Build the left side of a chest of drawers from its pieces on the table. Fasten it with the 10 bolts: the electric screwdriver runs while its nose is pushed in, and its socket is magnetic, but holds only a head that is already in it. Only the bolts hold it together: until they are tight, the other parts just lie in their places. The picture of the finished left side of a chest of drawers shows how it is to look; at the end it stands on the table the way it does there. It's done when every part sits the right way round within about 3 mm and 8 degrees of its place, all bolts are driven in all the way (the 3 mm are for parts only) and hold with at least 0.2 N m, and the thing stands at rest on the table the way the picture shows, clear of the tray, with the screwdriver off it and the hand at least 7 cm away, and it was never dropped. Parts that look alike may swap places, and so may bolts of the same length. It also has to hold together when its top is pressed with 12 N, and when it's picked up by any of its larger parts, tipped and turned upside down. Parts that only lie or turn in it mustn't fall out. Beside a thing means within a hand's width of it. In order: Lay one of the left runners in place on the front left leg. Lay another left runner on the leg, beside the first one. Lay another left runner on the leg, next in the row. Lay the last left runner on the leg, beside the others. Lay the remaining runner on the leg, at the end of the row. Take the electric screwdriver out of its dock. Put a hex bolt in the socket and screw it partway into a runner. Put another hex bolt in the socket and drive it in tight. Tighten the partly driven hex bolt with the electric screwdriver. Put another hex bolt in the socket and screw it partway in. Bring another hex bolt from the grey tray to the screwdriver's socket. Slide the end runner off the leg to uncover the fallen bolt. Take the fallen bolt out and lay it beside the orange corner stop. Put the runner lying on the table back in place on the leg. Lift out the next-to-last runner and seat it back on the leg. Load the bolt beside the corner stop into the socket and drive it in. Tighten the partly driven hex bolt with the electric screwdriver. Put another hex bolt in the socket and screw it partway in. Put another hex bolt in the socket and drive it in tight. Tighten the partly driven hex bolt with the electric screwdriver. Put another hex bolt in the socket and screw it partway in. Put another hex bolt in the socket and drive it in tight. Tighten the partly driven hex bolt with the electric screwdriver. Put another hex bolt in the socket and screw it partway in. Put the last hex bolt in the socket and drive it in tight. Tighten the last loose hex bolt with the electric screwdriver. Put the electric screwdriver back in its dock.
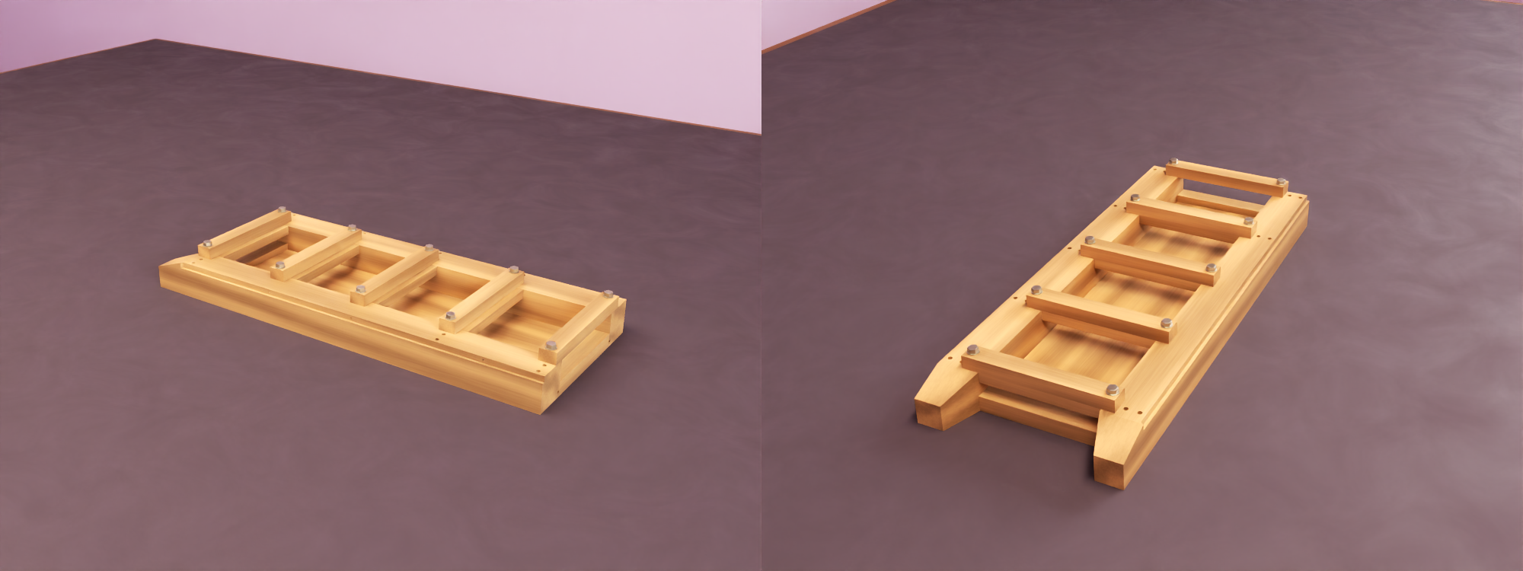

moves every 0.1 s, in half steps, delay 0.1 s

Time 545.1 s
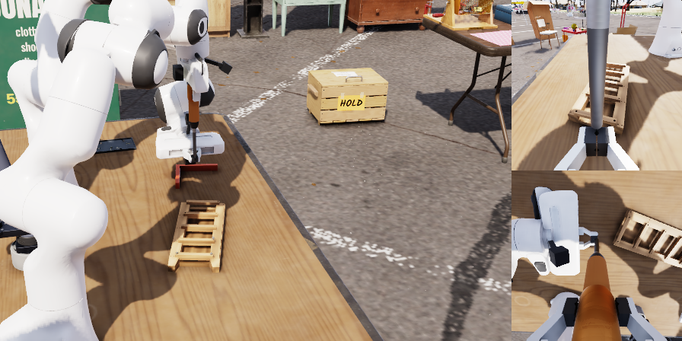C525 R459653690501600500533500406035e430590574 L459701690528514405404499472001e395584726

hold
Re487496504
hold
hold
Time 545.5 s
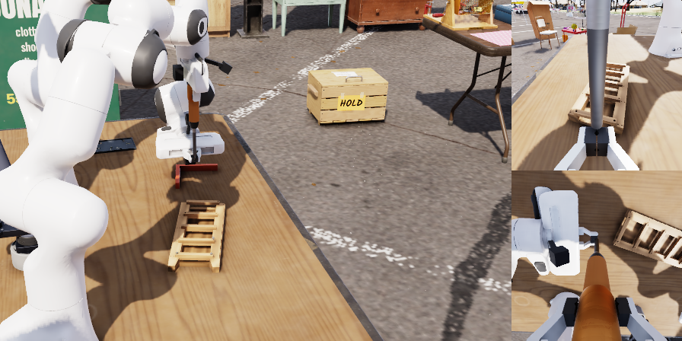C525 R459654690500600501533500406035e428590574 L459701690528514405404499472001e395585726

hold
hold
hold
hold
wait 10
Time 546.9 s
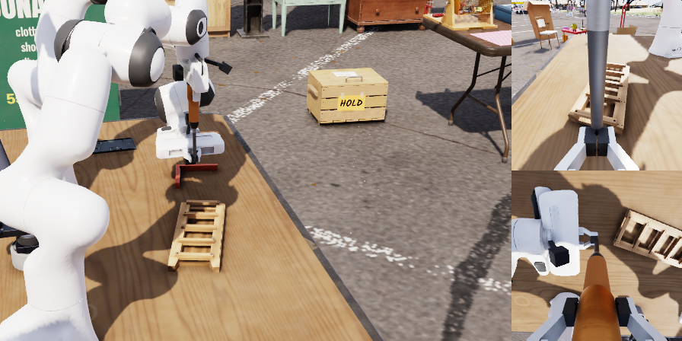C525 R459654690501600500533500406035e428590574 L459701690528514405404499472001e395584726

hold
hold
hold
hold
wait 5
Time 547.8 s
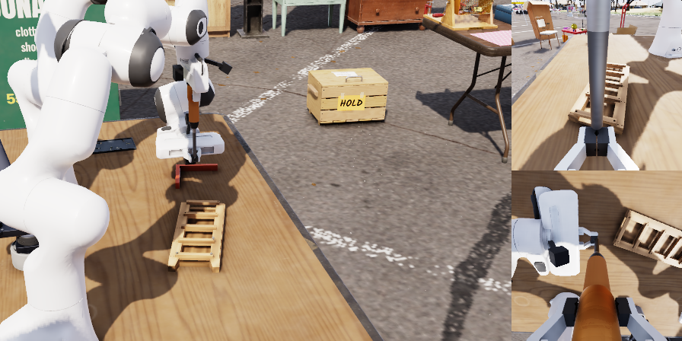C525 R459654690501600500533500406035e428590574 L459701690528514405404499472001e395584726

hold
hold
hold
hold
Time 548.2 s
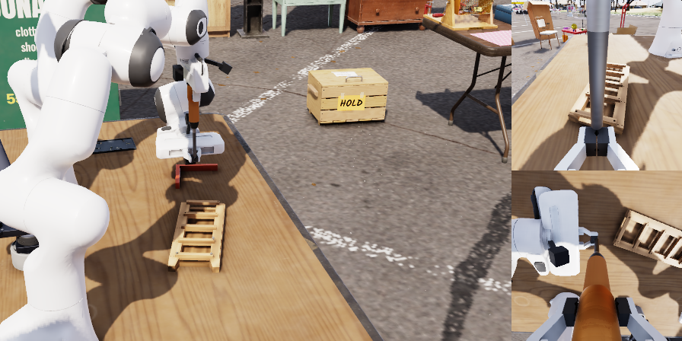C525 R459654690501600500533500406035e428590574 L459701690528514405404499472001e395584726

hold
hold
hold
hold
hold
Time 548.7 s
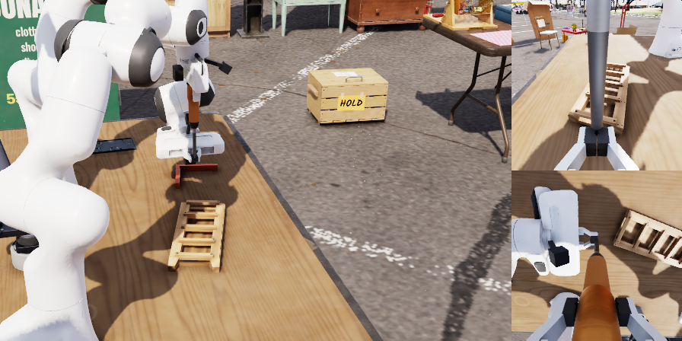C525 R459654690501600500533500406035e428590574 L459701690528514405404499472001e395584726

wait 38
L500500500500500500515
L500500500500500500509
L500500502
L497502507
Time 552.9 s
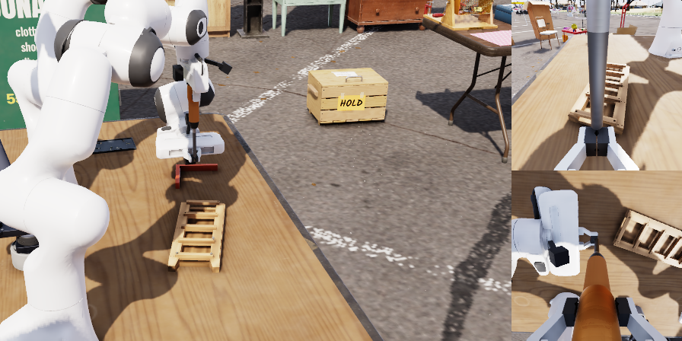C525 R459654690501600500533500406035e428590574 L459701690528514405404499472010e395584726

L495502517
L492502531504500503500
R499498496 L491504547509500506500
R499500485 L489508565515500507500
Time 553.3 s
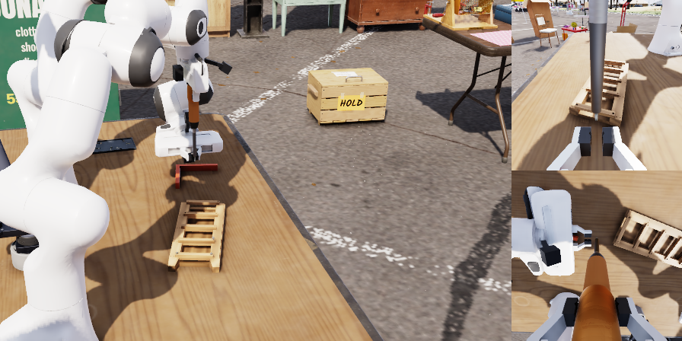C525 R458654690501600500533500406035e428590574 L457701697528518406404498472010e394584727

R498504469 L487512579520500510505
R496510446 L485514591526498513500
R494514426 L479514596532498514500
R493516409 L473516599534498515500
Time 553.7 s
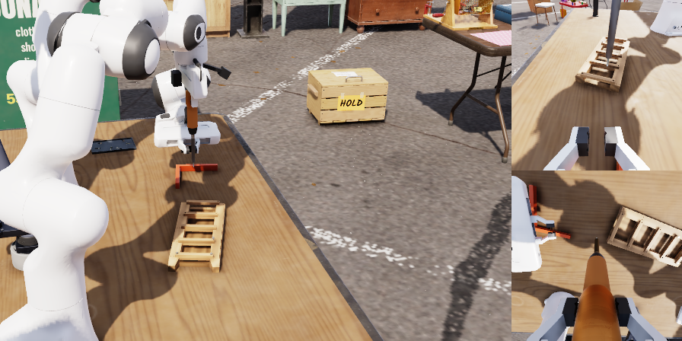C525 R458656679501600501533501406035e425582565 L453704716526537411405495470015e390582727

R495516399 L467516597534498515497
R494516395 L461518596534498515500
R493516397 L457516596534498515500
R491516398 L452516592534496515500
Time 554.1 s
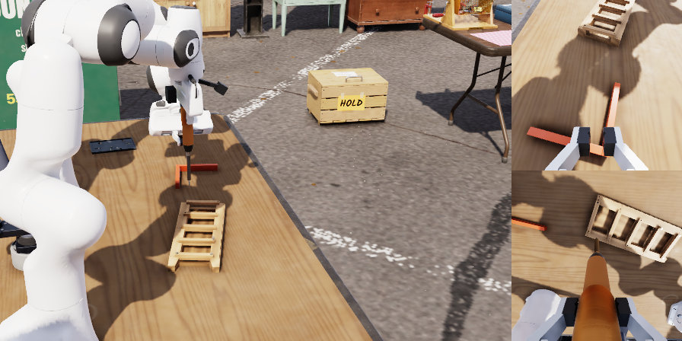C525 R456660657501600502533501406035e418572549 L445708737523560423406492466012e385579726

R491516398 L448516588534496515500
R495518397 L443518585534496515500
R497520400 L439518582534496515500
R496520404 L434518579536496515500
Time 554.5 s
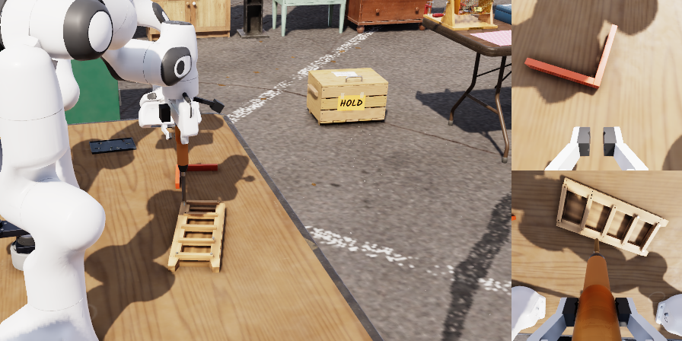C525 R455665635501600501533501406035e409567534 L433711755518578440408491461012e382577725

R498520414 L433520575536496515500
R499524433 L428522570536496513500
R497526453 L424522567536494513500
R497524473 L419520562536494513500
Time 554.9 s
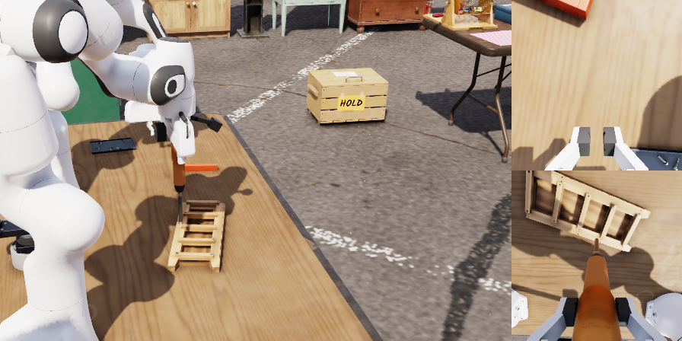C525 R455670620501600501533501406035e403566526 L418715771512592463411493455012e379576724

R500520488 L415520559534494513500
R501514496 L412520556534494513500
R500508500 L413522550534496513500
L423524538531496510500
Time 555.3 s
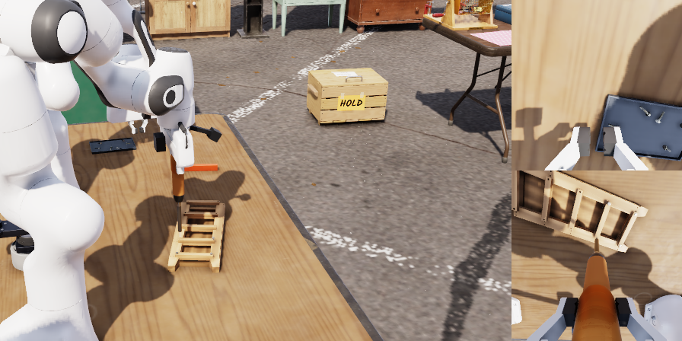C525 R455674618501600501533500406035e404566526 L399719783504599487413497450012e377576726

R500500500 L440528527523496508500
L458530516515498507500
L476528510509498504500
L489522504
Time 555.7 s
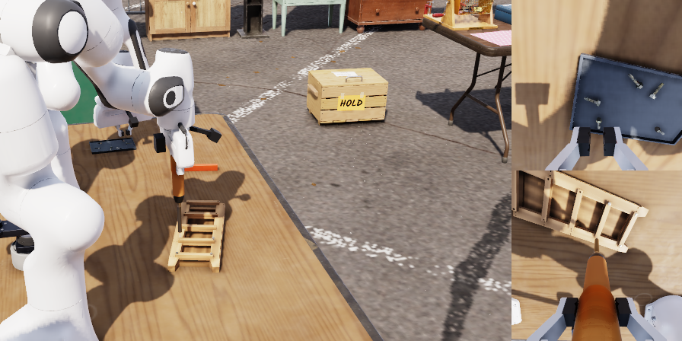C525 R455674618501600500533500406035e404566527 L390725788501600499414500448012e378579731

L498514502
hold
L500502498
hold
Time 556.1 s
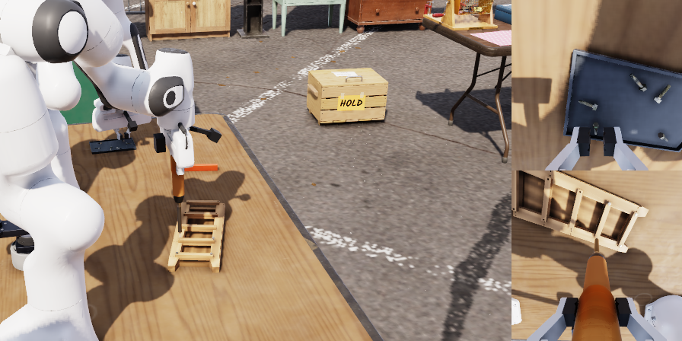C525 R455674618501600500533500406035e404566527 L389727788500600499415500448012e379580732

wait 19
R500500500
R498502498
R498502498
R500500500
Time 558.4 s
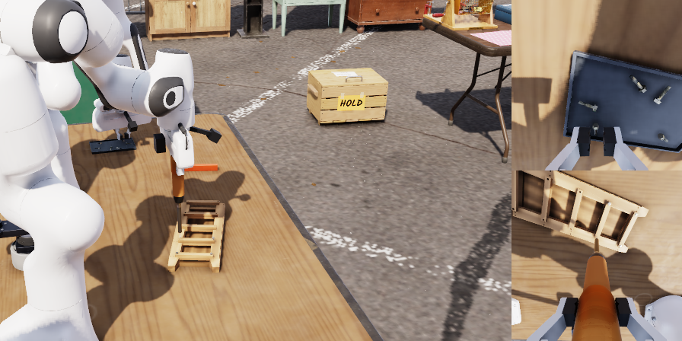C525 R454675618501600500533500406035e404566527 L389727788500600500415500448012e379580732

R500500500
R500502500
R500504500
R500504500
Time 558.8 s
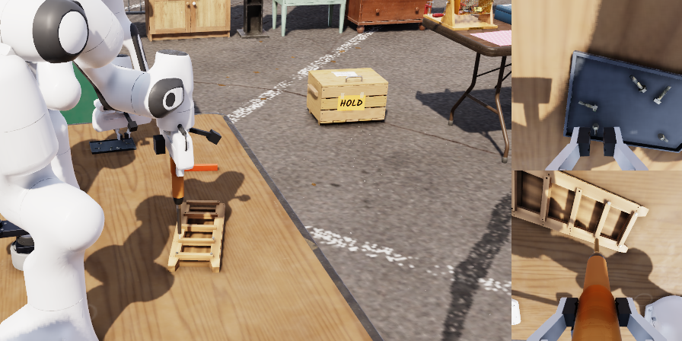C525 R454675618501600500533500406035e404566527 L389727788500600500415500448012e379580732

R500502500
hold
hold
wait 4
R500502502
